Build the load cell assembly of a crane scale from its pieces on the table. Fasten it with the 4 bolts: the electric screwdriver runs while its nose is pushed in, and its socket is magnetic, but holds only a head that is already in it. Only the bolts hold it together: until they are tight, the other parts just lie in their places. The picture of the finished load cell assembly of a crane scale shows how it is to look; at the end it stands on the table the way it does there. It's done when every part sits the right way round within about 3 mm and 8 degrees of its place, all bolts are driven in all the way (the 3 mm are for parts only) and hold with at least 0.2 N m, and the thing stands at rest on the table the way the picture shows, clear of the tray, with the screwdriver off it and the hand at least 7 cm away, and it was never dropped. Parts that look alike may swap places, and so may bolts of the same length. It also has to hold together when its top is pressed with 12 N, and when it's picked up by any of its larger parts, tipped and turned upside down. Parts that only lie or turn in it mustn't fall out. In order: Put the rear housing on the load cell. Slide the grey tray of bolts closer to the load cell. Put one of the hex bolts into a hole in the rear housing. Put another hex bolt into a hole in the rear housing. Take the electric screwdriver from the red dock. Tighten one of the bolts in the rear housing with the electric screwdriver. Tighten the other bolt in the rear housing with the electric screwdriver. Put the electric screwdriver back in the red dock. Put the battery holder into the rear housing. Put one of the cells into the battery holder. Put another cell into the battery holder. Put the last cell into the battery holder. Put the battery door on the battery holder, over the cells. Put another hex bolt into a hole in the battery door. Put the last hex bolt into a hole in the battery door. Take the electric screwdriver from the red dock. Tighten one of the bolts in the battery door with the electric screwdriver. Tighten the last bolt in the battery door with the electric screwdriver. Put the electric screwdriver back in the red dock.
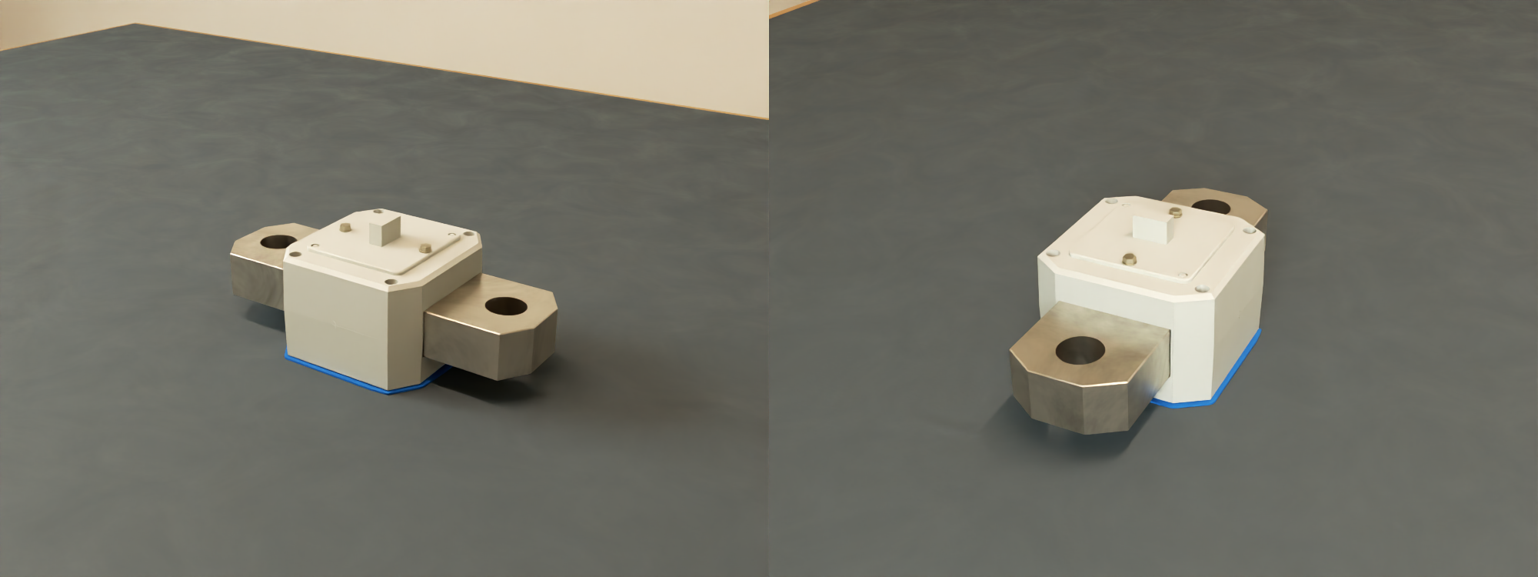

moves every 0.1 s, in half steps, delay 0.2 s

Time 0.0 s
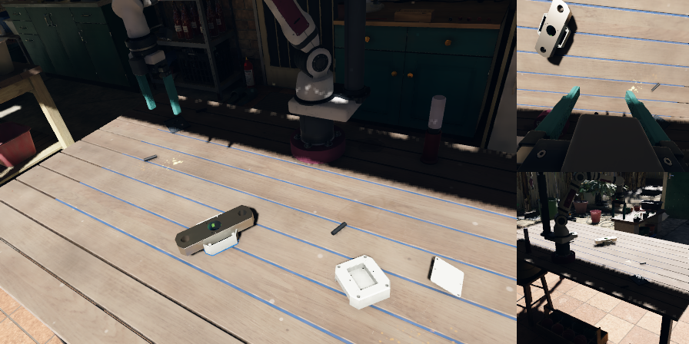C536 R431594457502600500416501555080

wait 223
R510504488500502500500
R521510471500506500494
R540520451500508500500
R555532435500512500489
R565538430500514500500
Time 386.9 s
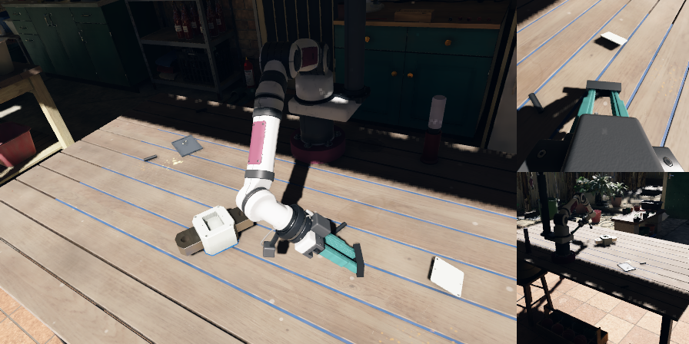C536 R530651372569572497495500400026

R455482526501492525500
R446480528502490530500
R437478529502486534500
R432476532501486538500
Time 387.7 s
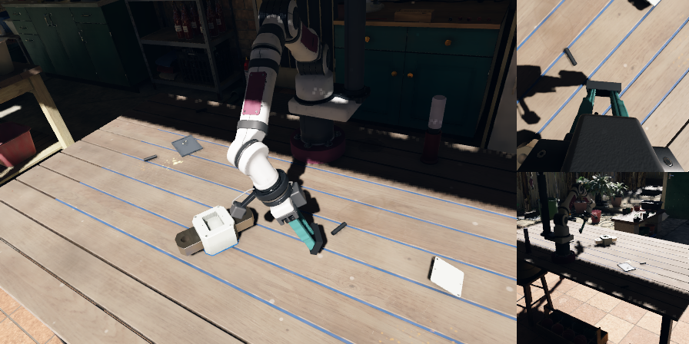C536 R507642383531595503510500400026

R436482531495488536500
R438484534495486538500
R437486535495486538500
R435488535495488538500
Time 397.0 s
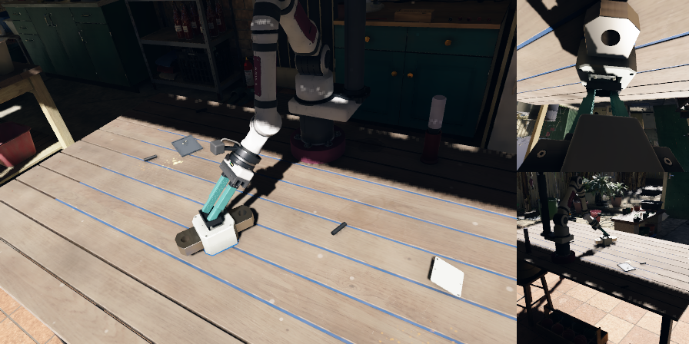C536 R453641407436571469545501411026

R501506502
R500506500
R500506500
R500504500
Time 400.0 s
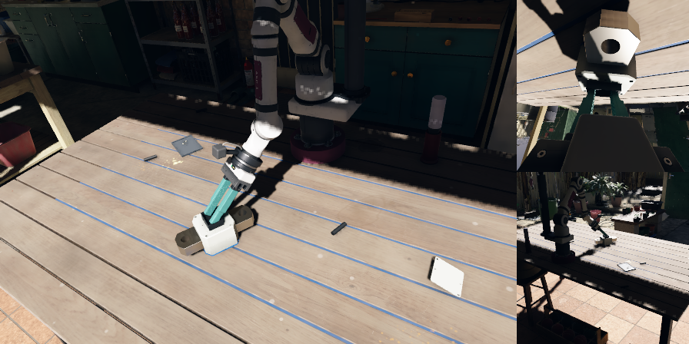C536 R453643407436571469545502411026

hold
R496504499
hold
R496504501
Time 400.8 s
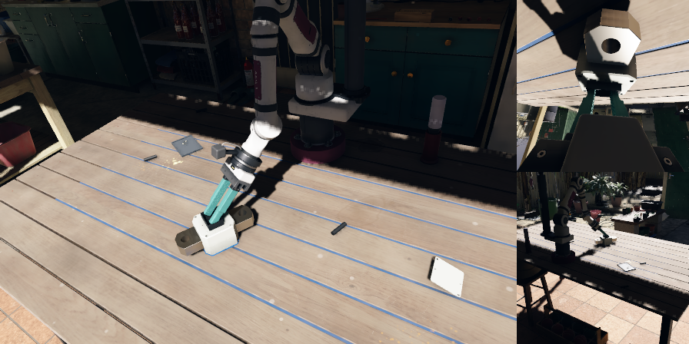C536 R453643407437571469546502411026

R502504501
R504504499
R504504499
R505504497
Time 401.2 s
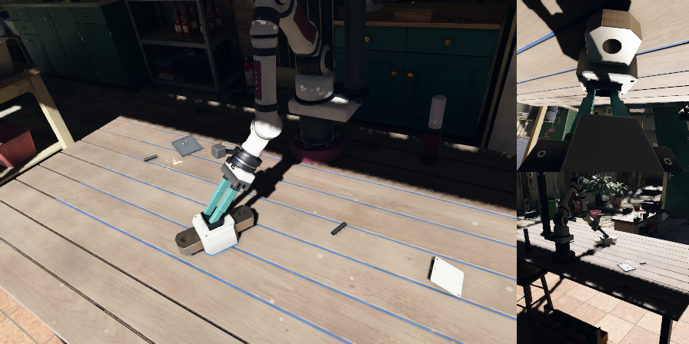C536 R453643407436571469545502411026

R507504498
R507504496
R506504495
hold
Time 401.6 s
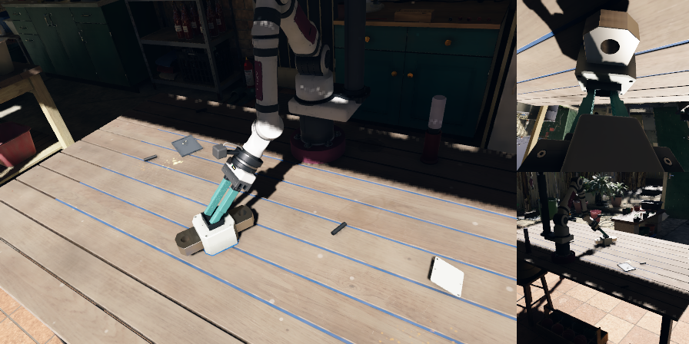C536 R453643407436570469545502411026

R504504501
R502504501
R502506501501498498500
hold
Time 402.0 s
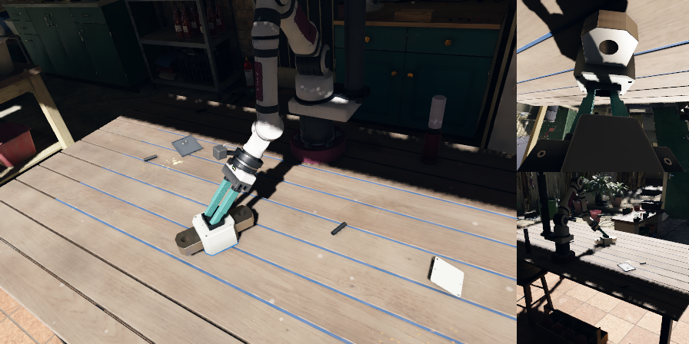C536 R453644407436571469545502411026

R500504500500498500500
hold
R500502500
R500504500
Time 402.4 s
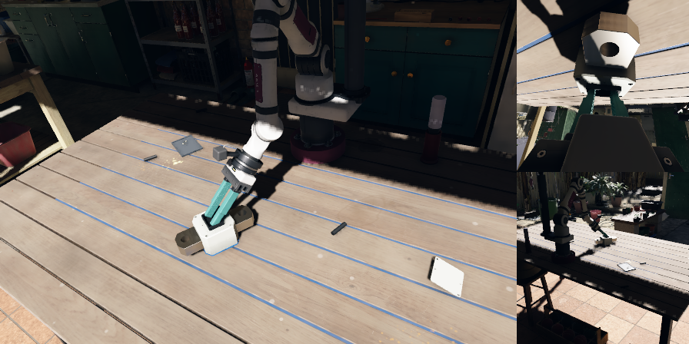C536 R453644407437571468546502411026

hold
R500504500
R500504500
R500504500
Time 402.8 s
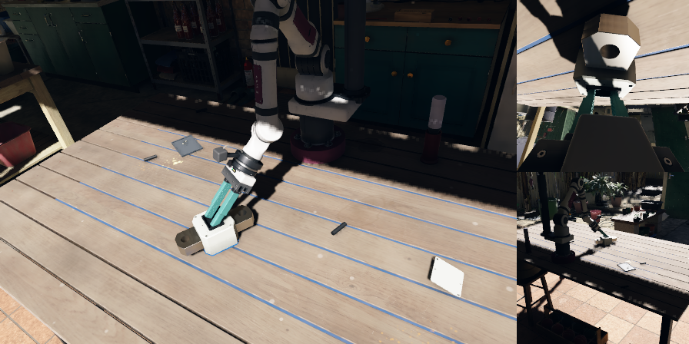C536 R453645407437571468546502411026

R500504500
R500504500
R500504500
R500504500
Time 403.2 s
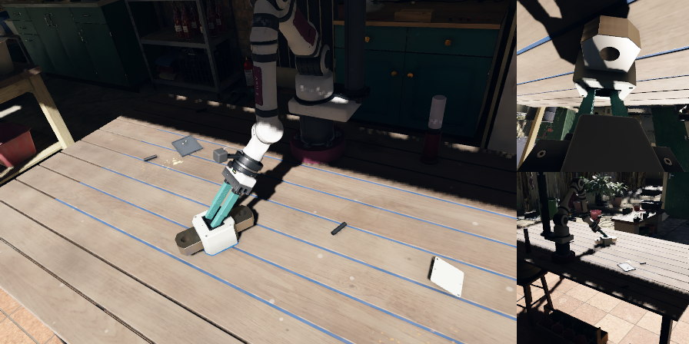C536 R453646407437571468546502411026

R500506500
hold
R502508501500500500500
hold
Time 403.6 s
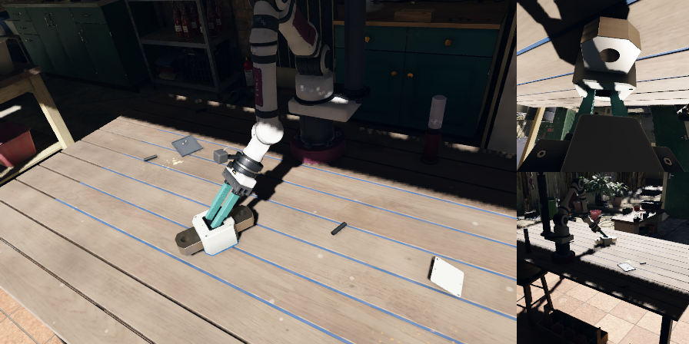C536 R453646407437571468546502411026

R500506500500500500500
R500504500
R500504500500500500500
hold
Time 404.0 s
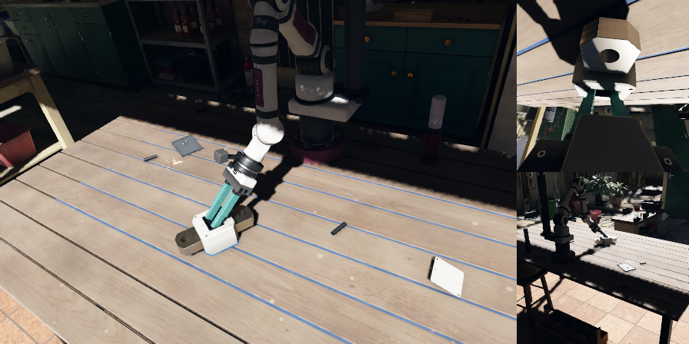C536 R453646407436570468546501411026

R500500500
hold
hold
hold
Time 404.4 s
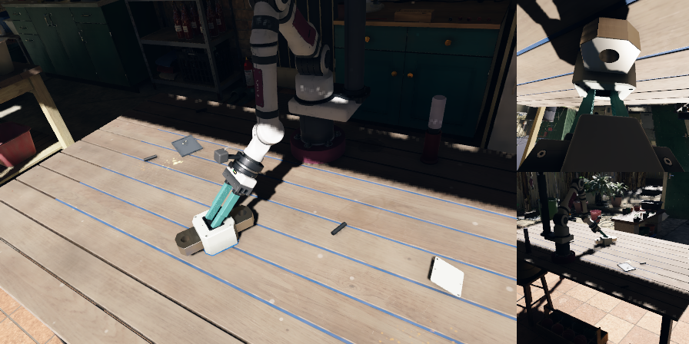C536 R453646407436570468546501411026

hold
hold
hold
hold
hold
R500500500500500500490
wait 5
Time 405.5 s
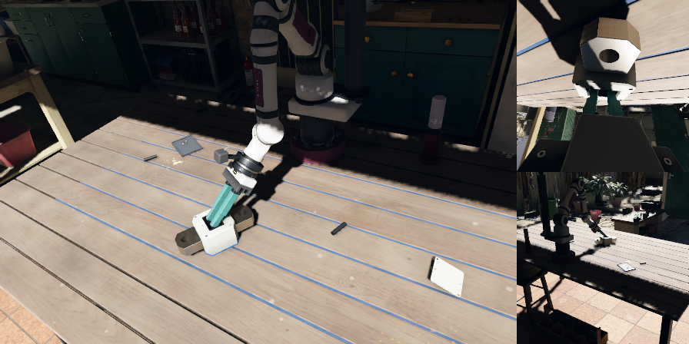C536 R453646407436570468546501411016

R503496503
R510488507
R516480509500500500504
R520476510
R520478510
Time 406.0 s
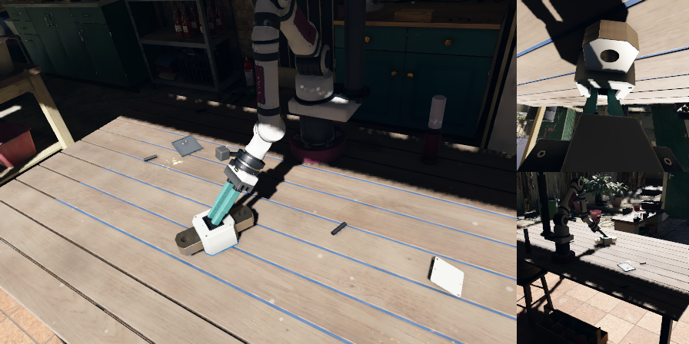C536 R455644408436570467546501411016

R518482510
R515488507500500500497
hold
hold
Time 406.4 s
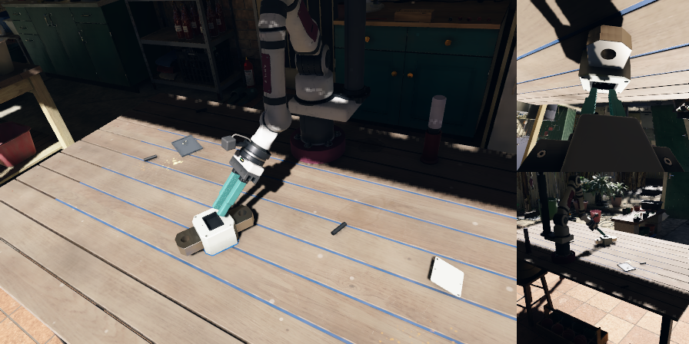C536 R459640410436570467546501411019

hold
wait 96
R502496501501506498500
R508492500503512497504
R513488500504516493500
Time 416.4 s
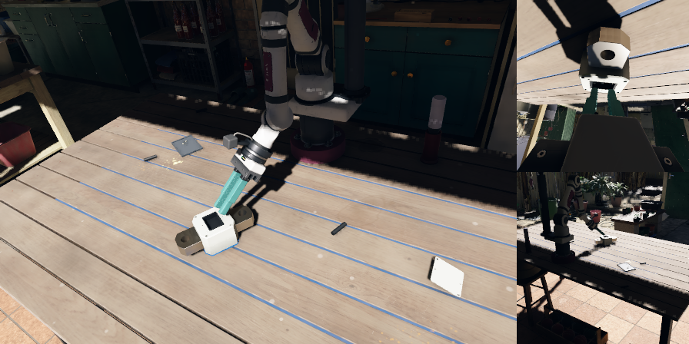C536 R459640410436570468546501411017

R515488498502518492500
R516490496502520492500
R518490497503520490500
R517490499503522490500
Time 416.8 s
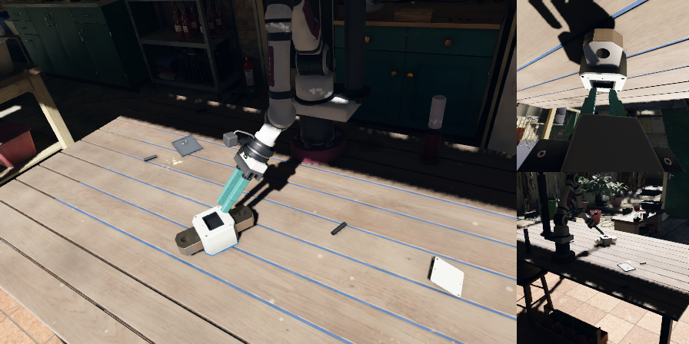C536 R462638410436573477535501406021

R519488499503522490500
R521488500503524490500
R523486499502526488504
R525486499502530486500
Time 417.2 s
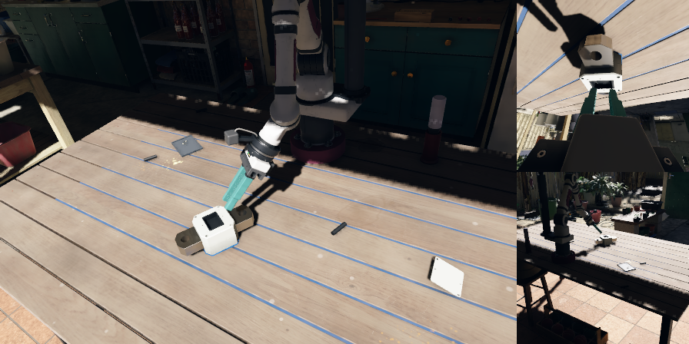C536 R466635410438578488520501402021

R530486498500532485500
R532486497500534485500
R533486495501536484500
R534488498499536483500
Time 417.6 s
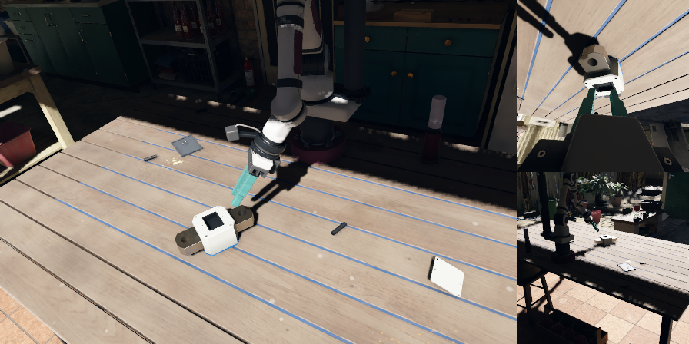C536 R472632410445583502498501400025

R534488500496536484500
R532488499496534484500
R533490495496534484505
R533492495494534486500
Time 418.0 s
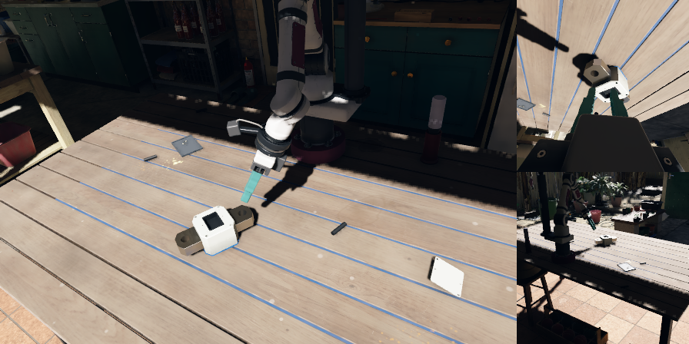C536 R479629409457589513473501404025

R533492495494536486503
R532492497492536485500
R534496498491536487500
R532498497491534487500
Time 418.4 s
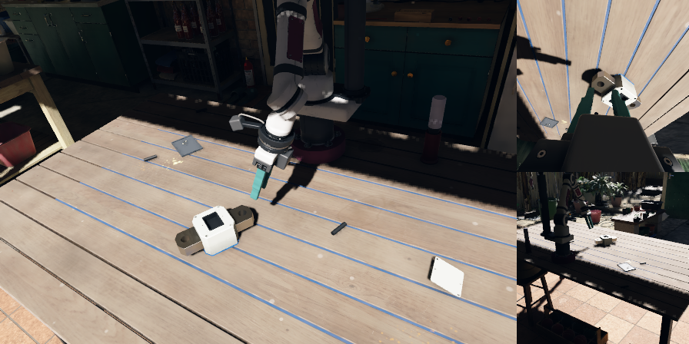C536 R486627408471594519450502414030

R532498497491534487500
R533500495489536488500
R533500493488536490503
R531502495488534490500
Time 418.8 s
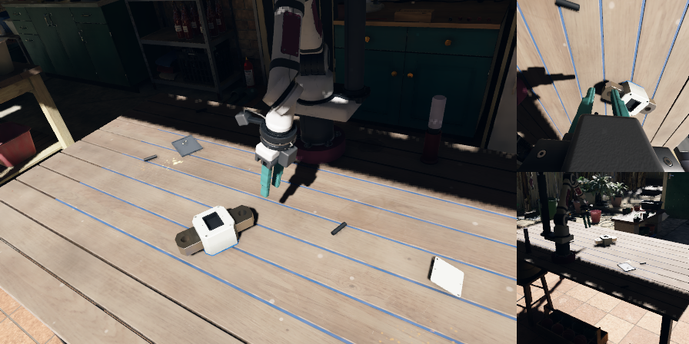C536 R493627407484597518429501429028

R530502497488534490500
R530502497486534490500
R530502497486534492503
R530504497486536492500
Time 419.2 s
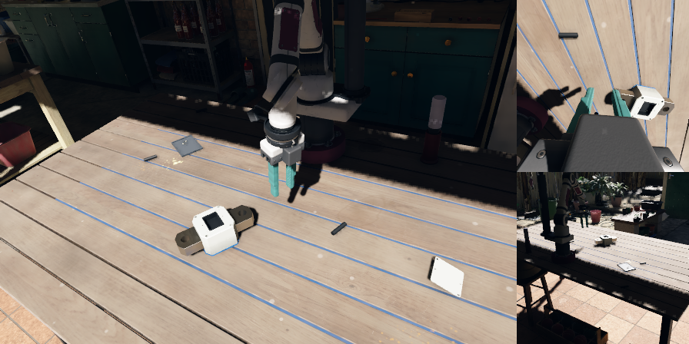C536 R500627406493599512414501449031

R530506497485536493500
R530508497487534494500
R530510497487534496500
R530512497484534497500
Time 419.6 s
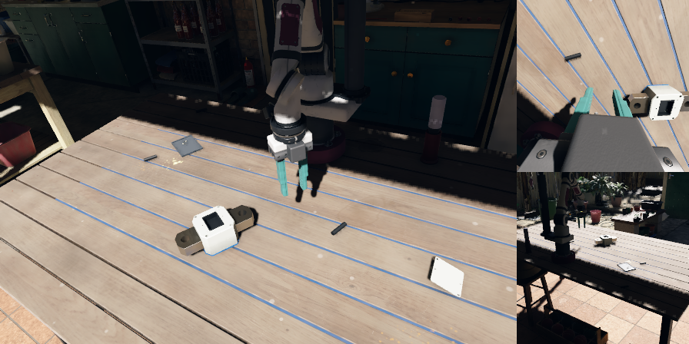C536 R507628405500600503404501473034

R530512497484534497503
R528512496484534497500
R526514497485534500504
R523516499485532500500
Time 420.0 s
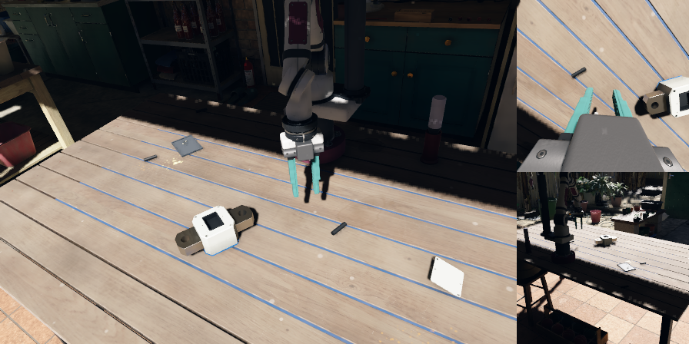C536 R513631405501600492400500498035

R521518498487530500500
R521518498487530502500
R521516500489528503500
R521514500489526503500
